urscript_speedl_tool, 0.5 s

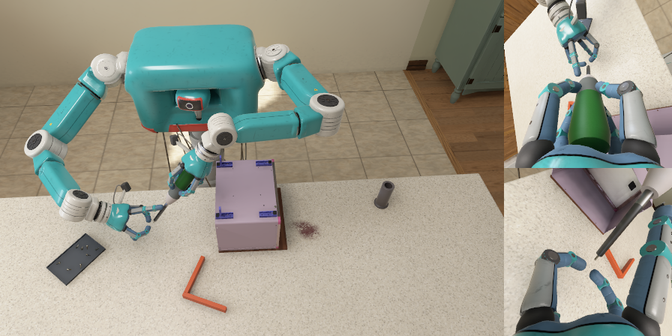R -309 984 624, 82 57 7, 8 1 -100, 12, tips 0 -13 111, 96 0 108, 0 12 111, -94 0 110. L -205 850 661, -58 78 -23, -39 -1 92, 29, tips 0 23 122, 21 0 123, 0 -19 122, -21 0 122. Base. Camera 1088, -1 76 65, 100 1 0

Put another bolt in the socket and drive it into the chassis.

speedl(in_tool([-0.001, 0.001, -0.026, -0.01, -0.02, -0.03]), a=5) # right
rq_move(241) # right
set_thumb([0.000, 0.004, -0.002]) # right
set_index([-0.003, 0.000, 0.002]) # right
set_middle([0.000, -0.009, -0.005]) # right
set_ring([0.002, 0.000, 0.001]) # right
speedl(in_tool([-0.009, -0.004, -0.027, 0.00, -0.02, -0.03]), a=5) # left
rq_move(226) # left
set_thumb([0.000, 0.000, 0.000]) # left
set_index([0.000, 0.000, 0.000]) # left
set_middle([0.000, 0.000, 0.000]) # left
set_ring([0.000, 0.000, 0.000]) # left
set_base([0.000, 0.000, 0.000])
